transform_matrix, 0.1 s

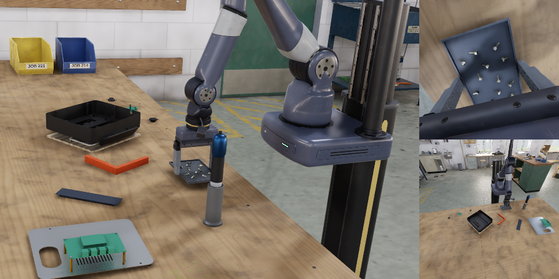R 415 10 32, 0 0 -100, 100 3 0, 96. Base. Camera 1024 1420 664, -39 -86 -33, -92 39 8
matrix: -0.025 1.000 -0.001 0.415 1.000 0.025 -0.005 0.010 -0.005 -0.001 -1.000 0.032; gripper: 0.096
base: 0.000 0.000 0.000

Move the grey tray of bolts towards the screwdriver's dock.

matrix: -0.014 1.000 -0.001 0.413 1.000 0.014 -0.004 0.014 -0.004 -0.001 -1.000 0.023; gripper: 0.090
